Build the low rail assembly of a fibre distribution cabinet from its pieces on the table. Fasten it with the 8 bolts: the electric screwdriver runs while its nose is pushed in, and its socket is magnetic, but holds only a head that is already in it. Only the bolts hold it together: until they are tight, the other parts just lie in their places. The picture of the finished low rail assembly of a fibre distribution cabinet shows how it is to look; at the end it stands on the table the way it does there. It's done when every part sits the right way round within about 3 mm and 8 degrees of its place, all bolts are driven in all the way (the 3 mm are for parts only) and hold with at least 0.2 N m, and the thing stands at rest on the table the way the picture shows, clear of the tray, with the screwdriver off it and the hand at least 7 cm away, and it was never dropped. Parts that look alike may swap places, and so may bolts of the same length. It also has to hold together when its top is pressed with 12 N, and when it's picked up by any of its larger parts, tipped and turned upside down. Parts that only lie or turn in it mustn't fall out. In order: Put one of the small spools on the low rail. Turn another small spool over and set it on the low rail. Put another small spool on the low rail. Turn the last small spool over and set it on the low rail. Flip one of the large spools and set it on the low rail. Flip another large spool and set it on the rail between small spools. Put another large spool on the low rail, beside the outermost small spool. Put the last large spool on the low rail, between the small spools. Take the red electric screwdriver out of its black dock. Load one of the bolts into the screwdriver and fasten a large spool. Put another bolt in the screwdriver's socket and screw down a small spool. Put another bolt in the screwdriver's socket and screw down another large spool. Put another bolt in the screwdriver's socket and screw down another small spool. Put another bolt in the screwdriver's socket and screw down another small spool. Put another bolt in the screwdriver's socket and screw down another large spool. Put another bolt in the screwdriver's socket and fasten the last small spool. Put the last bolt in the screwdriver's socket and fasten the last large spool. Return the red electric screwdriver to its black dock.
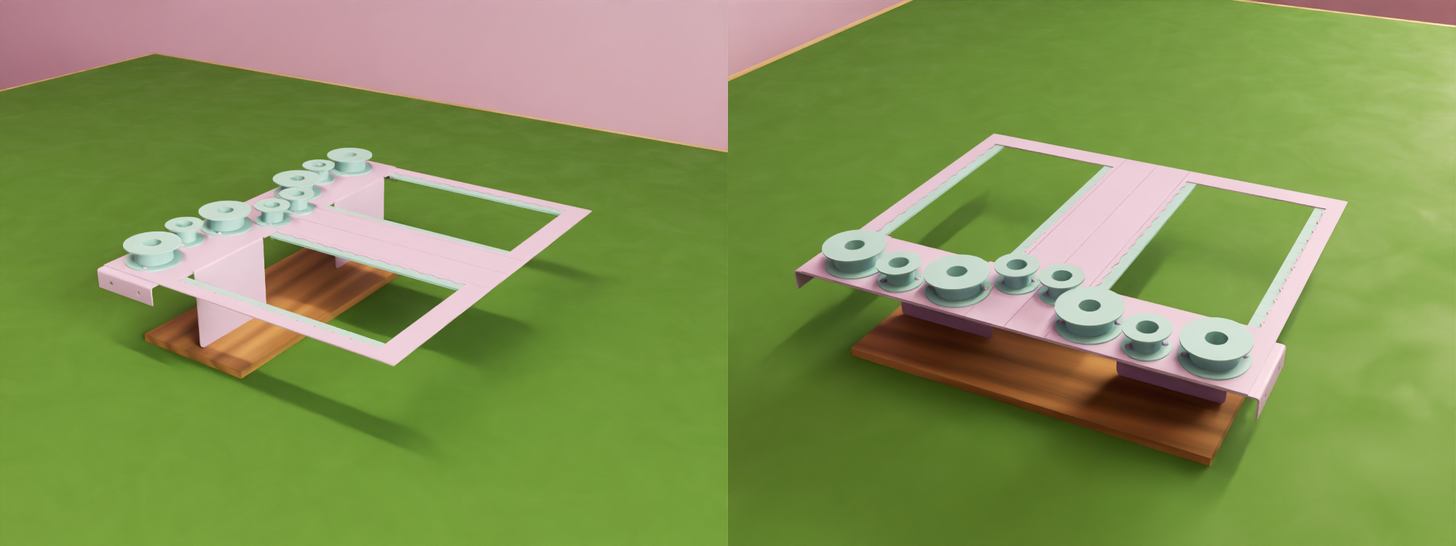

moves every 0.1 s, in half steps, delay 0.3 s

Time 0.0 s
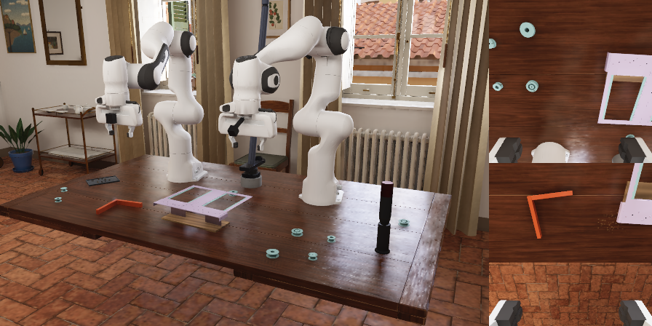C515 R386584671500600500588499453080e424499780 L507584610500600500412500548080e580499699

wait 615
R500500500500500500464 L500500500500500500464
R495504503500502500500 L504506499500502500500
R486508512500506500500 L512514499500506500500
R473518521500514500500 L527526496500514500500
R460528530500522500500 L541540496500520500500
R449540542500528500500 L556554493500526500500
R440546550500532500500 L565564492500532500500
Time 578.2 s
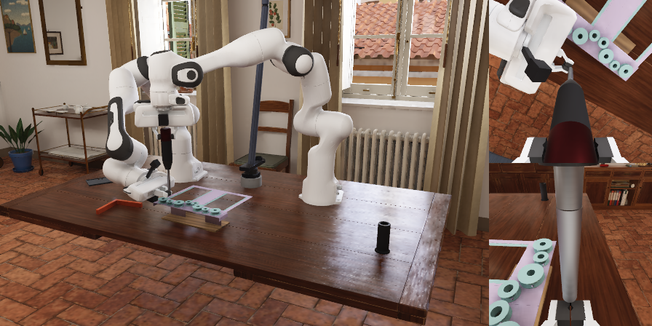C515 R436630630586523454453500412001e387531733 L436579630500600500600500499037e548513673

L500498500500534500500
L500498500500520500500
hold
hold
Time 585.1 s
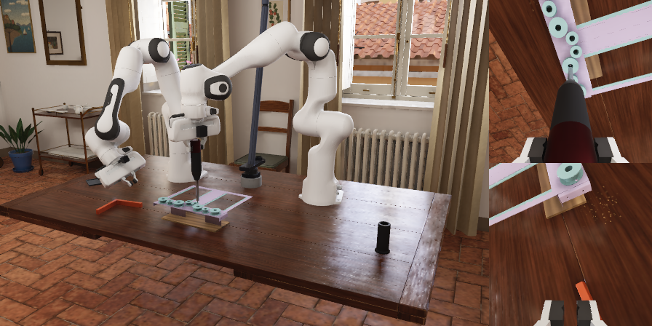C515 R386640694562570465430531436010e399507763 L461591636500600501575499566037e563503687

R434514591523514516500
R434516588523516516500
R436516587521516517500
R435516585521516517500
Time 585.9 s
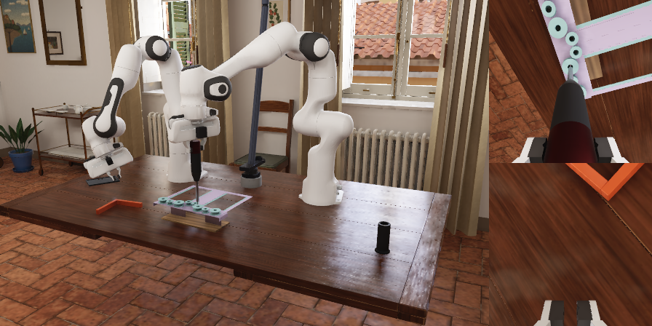C515 R358647733538590479411530465010e400504772 L461592636500600501575500566037e562503687

R429516592518518519500
R429518592516520520500
R430518589516520520500e467512515
R431518588516520520500
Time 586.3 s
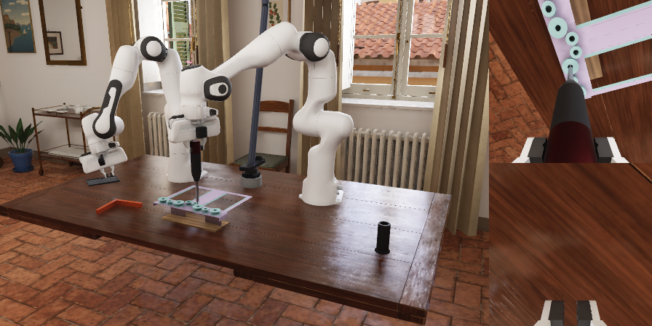C515 R344649752524596487404521481010e396505775 L461592636500600501575500566037e562503687

R432520582515518522500
R438522576513516520500
R451526563510514515500
R462526547508510512500
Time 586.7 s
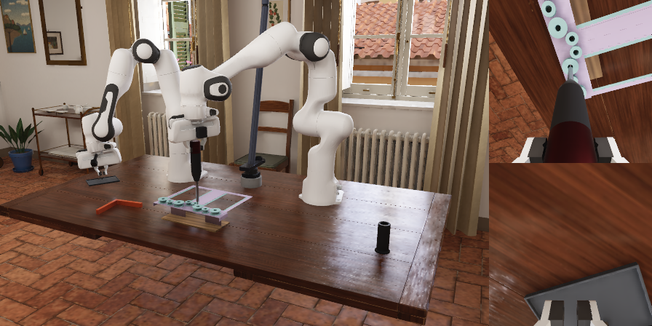C515 R329653770509599495400509497010e389508778 L461592636500600501575500566037e563503687

R477526530506506508500
R488522515
R495516503502502503500
R499508498
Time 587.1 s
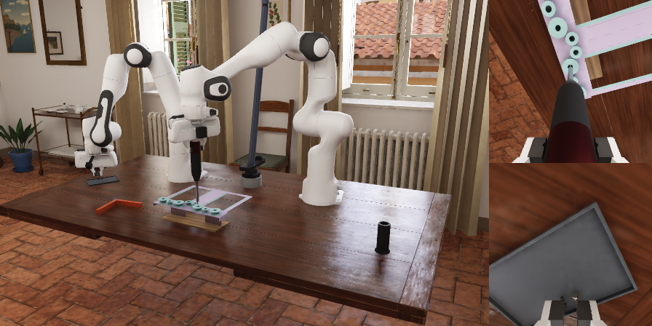C515 R322658781501600500400501505010e381512778 L461592636500600501575500566037e562503687

R501504497
hold
hold
R500500500
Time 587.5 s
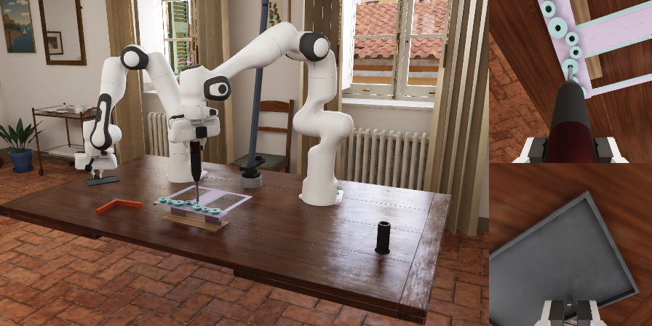C515 R321660781499600501400499506010e379514777 L461592636500600501575500566037e562503687

hold
hold
hold
hold
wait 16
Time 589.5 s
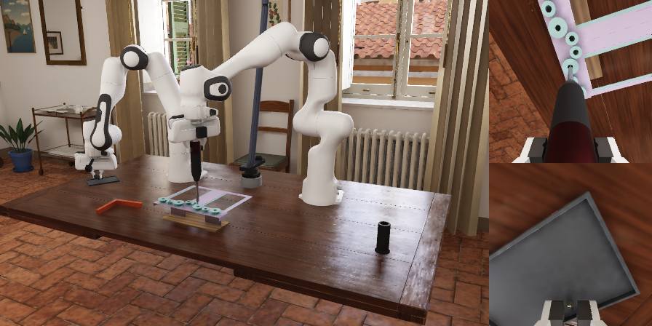C515 R321660781499600501400499506010e379514777 L461592636500600501575500566037e562503687

hold
hold
hold
hold
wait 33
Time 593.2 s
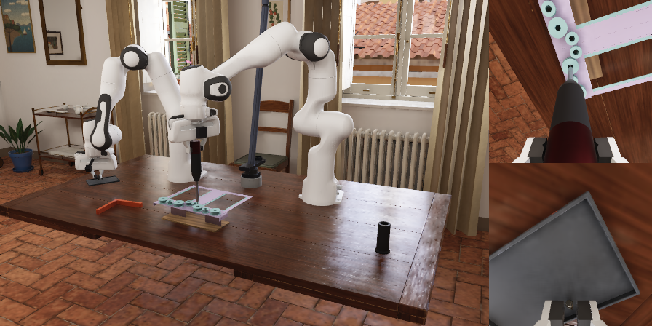C515 R321660781499600501400499506010e379514777 L461592636500600501575500566037e562503687

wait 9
L500498500
R500502500 L502500499
R502506499 L502504499
R503510501 L501508497
R501510502 L499510498
R498510501500500500497 L500510500
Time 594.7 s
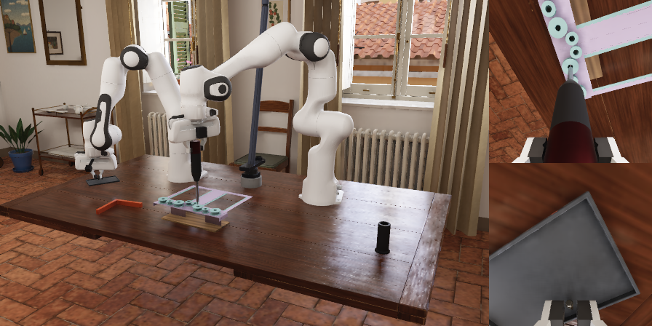C515 R321661781499600501400499506010e378514777 L461592636500600501575500566037e562503687

R500508500500500500504 L500510500
L500510500
L500510500
R500502500 L500506500
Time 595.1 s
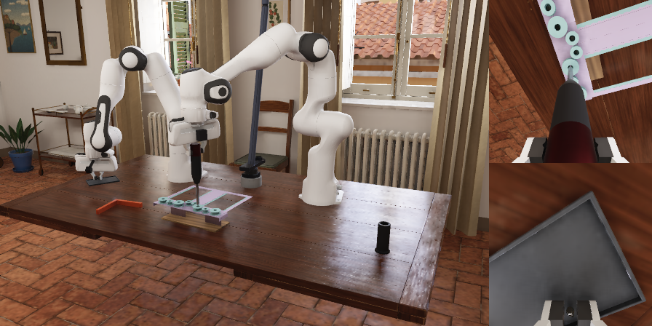C515 R321663781499600501400499506010e376516777 L461595635500600501575500566037e562504686

L500502500
hold
hold
hold
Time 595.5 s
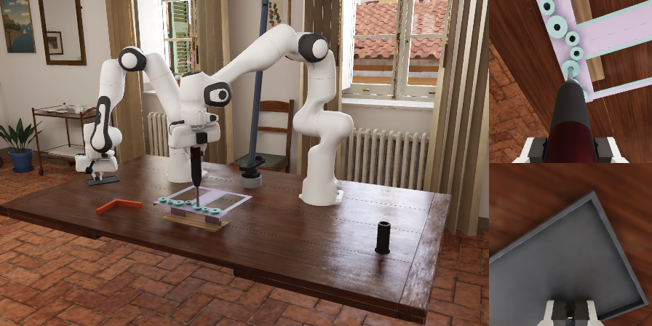C515 R321663781499600501400499506006e376516777 L461597635500600501575500566037e561504685

R500500500
R500500500500498500500
R501500497500490500500
R501498494500480500500
R503498493500472500500
R503500493500468500500
R503502491499466498500
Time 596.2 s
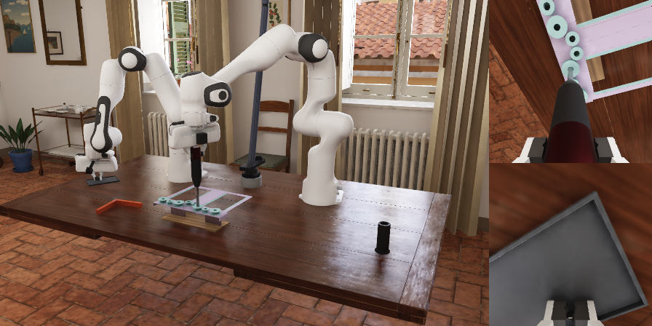C515 R321663781499600501400499501006e376516777 L461597635500600501575500566037e561504685

R502500492499464498500
R501500494498470501500
R501500494498480501500
R502502496500490500500
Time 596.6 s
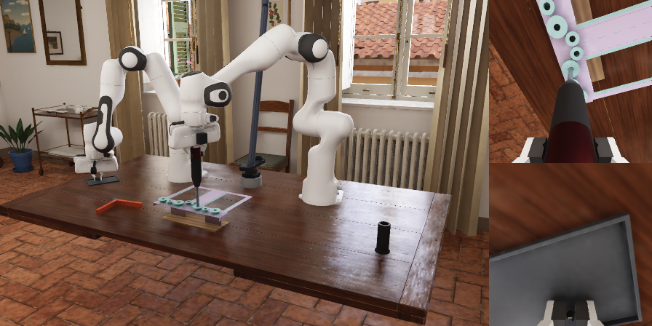C515 R322663779500600500404500473006e377515778 L461597635500600501575500566037e561504685

R501500497500496500514
R500500500500498500505
hold
hold
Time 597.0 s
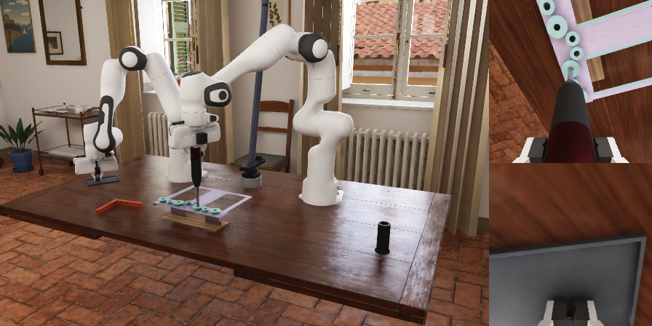C515 R322663778499600500407499463006e377515779 L461597635500600501575500566037e561504685

hold
hold
hold
hold
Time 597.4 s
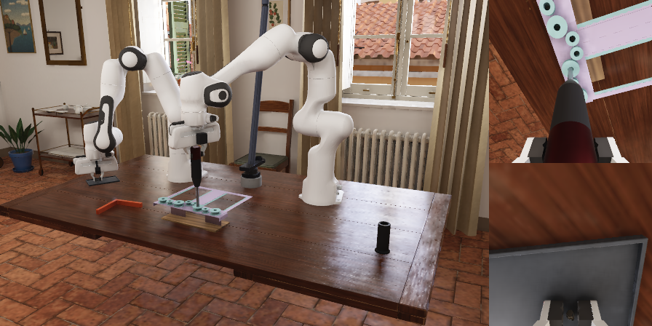C515 R322663778499600500407499463011e376515779 L461597635500600501575500566037e561504685

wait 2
R500498500
R500494500
R500488500500500500503
R498486501500496500500
R495488506500488500500
R493494514500478500494
R489500519500470500500
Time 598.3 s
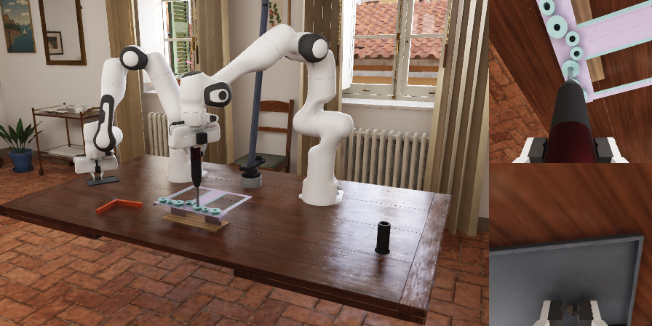C515 R322661778499600500408499462014e378514779 L461597635500600501575499566037e561504685

R488502518500470500500
R490502514500476500500
R496500508500486500500
R498500504500494500500
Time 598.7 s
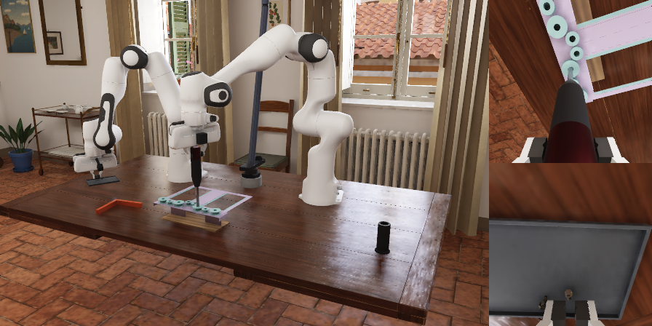C515 R320661782499600500417499444007e378514782 L461597635500600501575500566037e561504685

hold
hold
hold
hold
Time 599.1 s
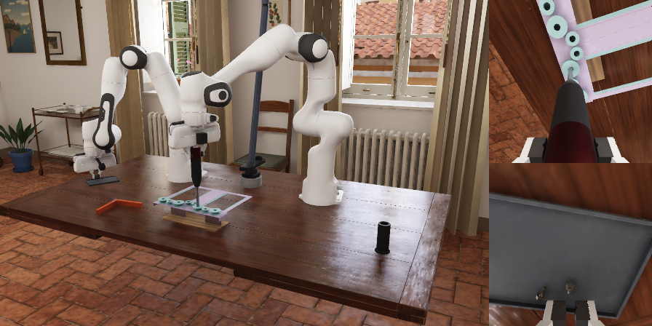C515 R319661783499600500421499439007e377514783 L461597635500600501575500566037e561504685

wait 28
L500498500
R500500500500504500500 L500500500
R501502502500506500500 L500504500
R501504502500508500500 L500506500
R503506501500508500500 L500504500
R500508500
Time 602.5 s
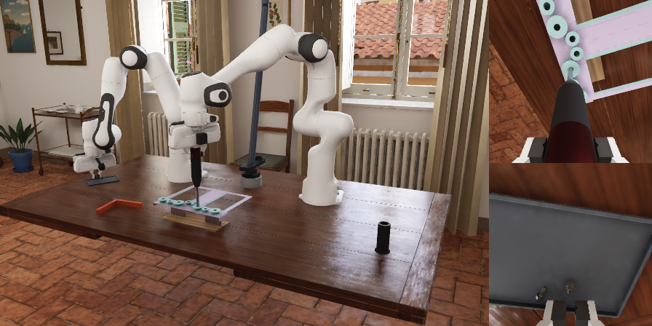C515 R319661783499600500419499441007e377515783 L461598635500600501575500566037e561504685

R500510500
R500510500
R500506500
R500502500 L500500500
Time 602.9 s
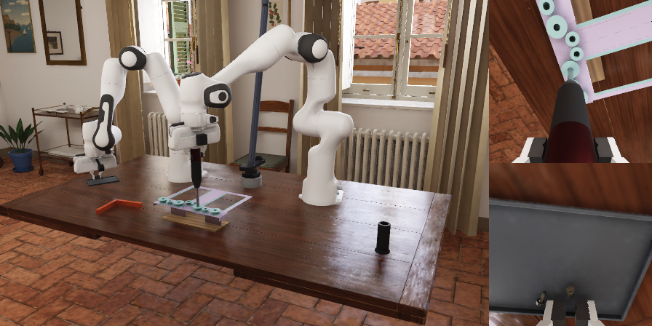C515 R319662783499600500417499444007e376516783 L461598635500600501575499566037e561504685

hold
L500498500
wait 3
Re501502480
hold
hold
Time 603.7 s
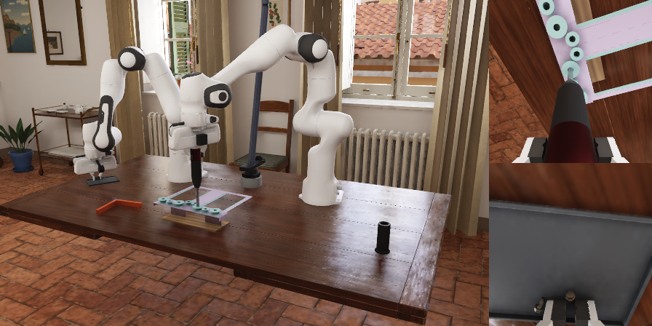C515 R319663783499600500417499444007e375516783 L461598635500600501575499566037e561504685

L500498500
hold
hold
hold
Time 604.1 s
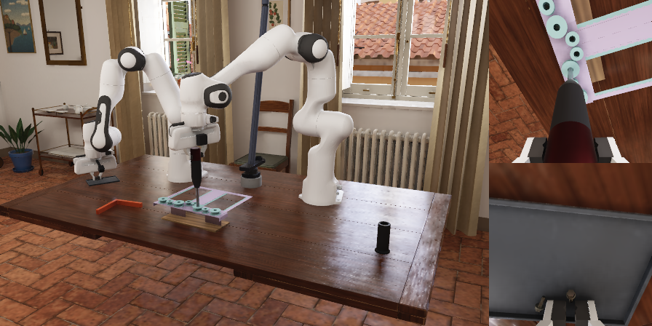C515 R319663783499600500417499444007e375516780 L461598635500600501575499566037e561504685

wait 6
R500500500500500500493
L500500500
L500502500
L500504500
L500508500
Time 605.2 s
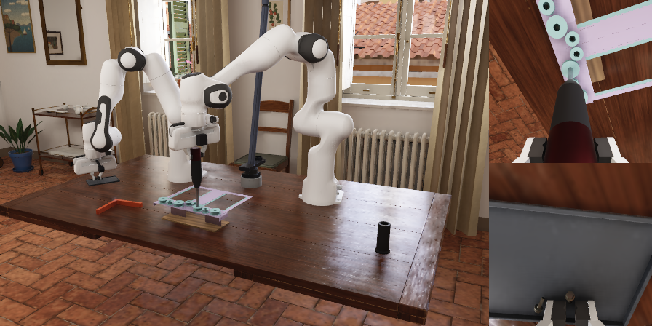C515 R319663783499600500417499444002e375516780 L461598635500600501575499566037e561504685

L500508500
L502508499
hold
hold
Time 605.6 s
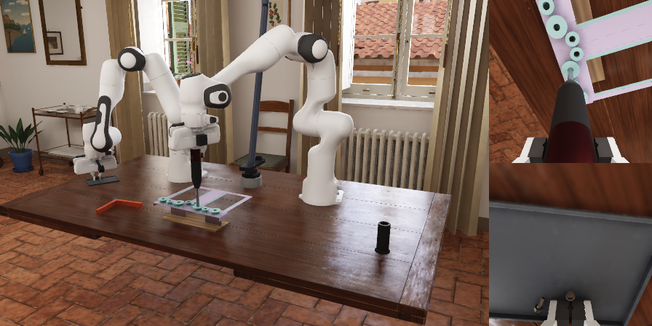C515 R319663783499600500417499444002e375516780 L461598635500600501575499566037e561504685

L500506500
hold
hold
hold
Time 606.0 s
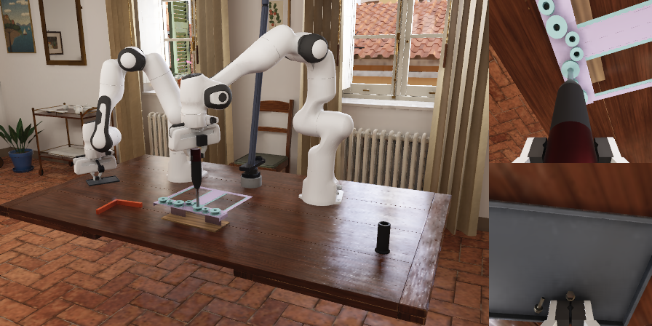C515 R319663783499600500417499444002e375516780 L461599635500600501575499566037e561504685

hold
L501508502
hold
L500506500498500501500
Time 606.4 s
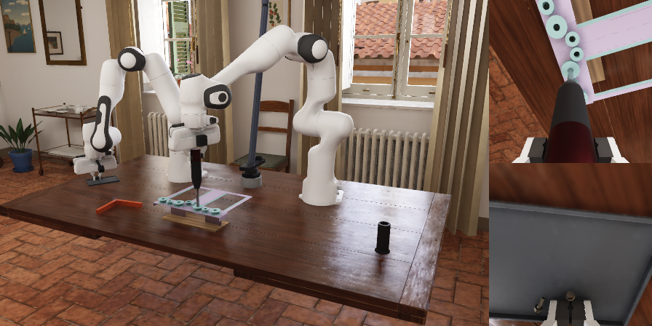C515 R319663783499600500417499444002e375516780 L461599635500600501575499566037e561504685

hold
L502506499
hold
hold
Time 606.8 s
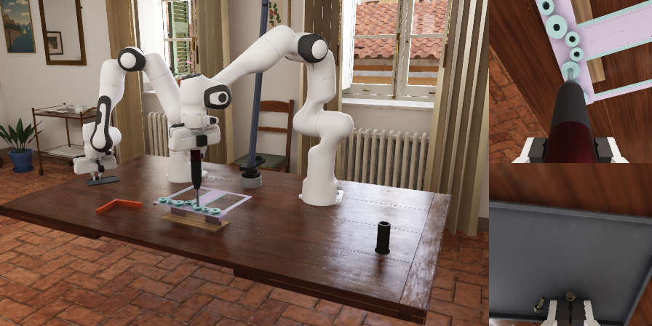C515 R319663783499600500417499444002e375516780 L461599635500600501575499566037e561504685

L500506500
hold
hold
hold
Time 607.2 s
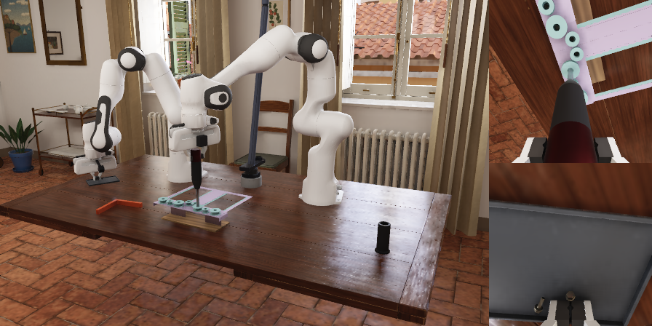C515 R319663783499600500417499444002e375516780 L461599635500600501575499566037e561504685

hold
L500508500
hold
hold
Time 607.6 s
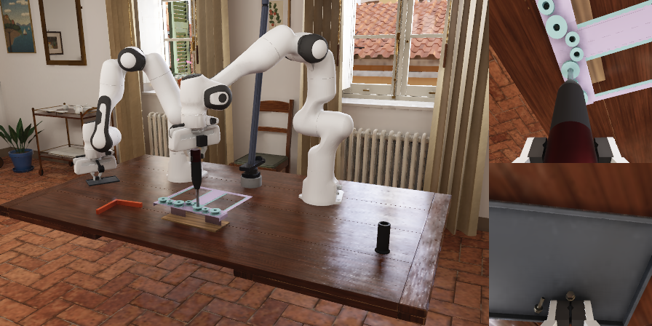C515 R319663783499600500417499444002e375516780 L461599635500600501575499566037e561504685

hold
hold
hold
hold
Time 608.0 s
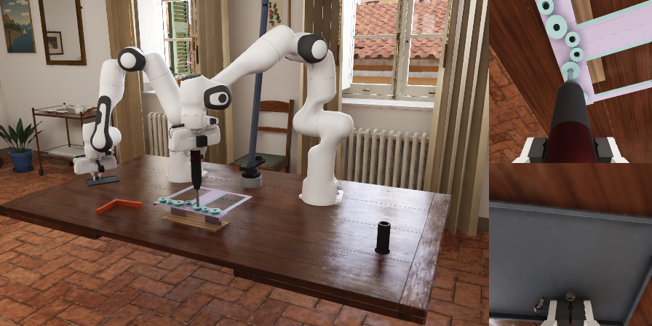C515 R319663783499600500417499444002e375516780 L461599635500600501575499566037e561504685

hold
hold
hold
hold
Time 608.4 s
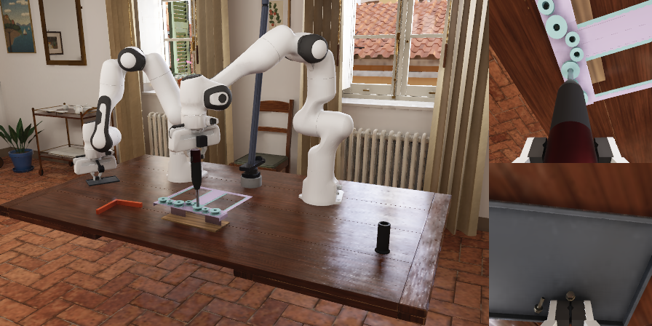C515 R319663783499600500417499444002e375516780 L461599635500600501575499566037e560504685

hold
hold
hold
hold
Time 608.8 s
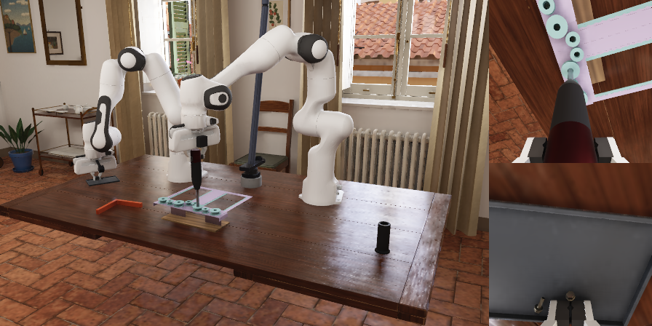C515 R319663783499600500417499444002e375516780 L461599635500600501575499566037e561504685

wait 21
R500498500
R500496500
R500492500
R500488500
R504482495499498498500
R510476486499496496500
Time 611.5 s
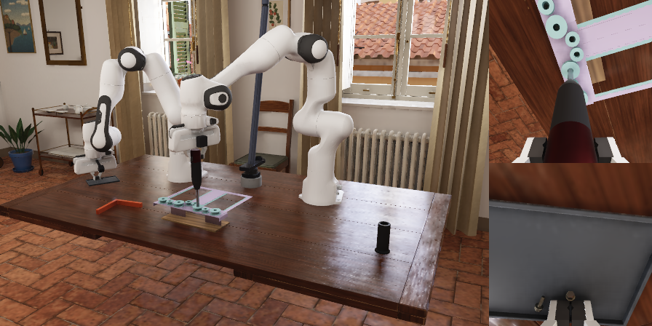C515 R319663783499600500417499444002e376516780 L461599635500600501575499566037e561504685

R521470471500492493500
R533468456501488487500 L502506499
R545470438498482482500
R556474426497478478500
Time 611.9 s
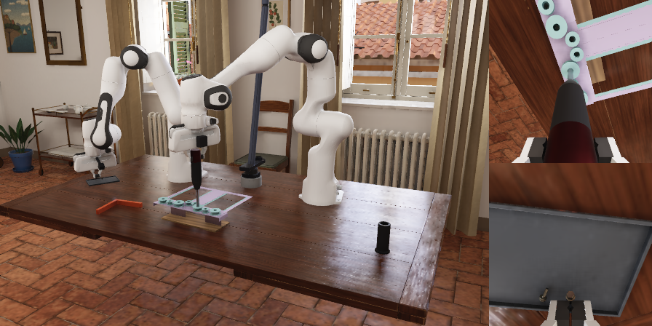C515 R321658781501600499419501442002e382512779 L461599635500600501575499566037e560504685

R563480419495476475500
R564484416495474475500
R564486413492474474500
R564488413492476474500
